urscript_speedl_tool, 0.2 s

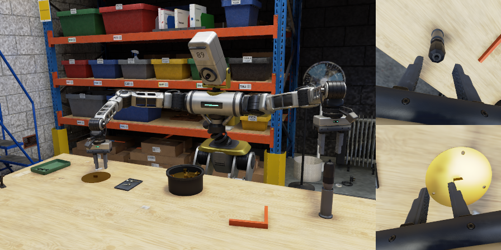R -431 536 1472, 1 100 2, -100 1 6, 32. L 482 352 1070, 0 100 0, -100 0 -9, 50. Base. Camera 602, -1 23 97, 100 3 0

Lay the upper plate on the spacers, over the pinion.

speedl(in_tool([-0.040, 0.131, 0.026, 0.00, 0.07, 0.26]), a=5) # right
rq_move(180) # right
speedl(in_tool([0.000, 0.000, 0.000, 0.00, 0.00, 0.00]), a=5) # left
rq_move(140) # left
set_base([0.000, 0.000, 0.00])
